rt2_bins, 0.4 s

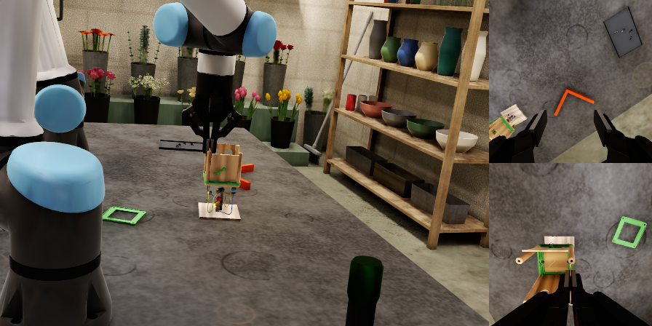R 358 -21 153, 0 1 -100, -98 18 0, 1. L 430 280 251, 0 1 -100, 64 77 1, 68. Camera 67 -1169 439, 30 92 -26, 95 -28 10

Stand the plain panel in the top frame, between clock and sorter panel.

0 127 129 128 128 128 128 255 128 128 128 128 128 128 51
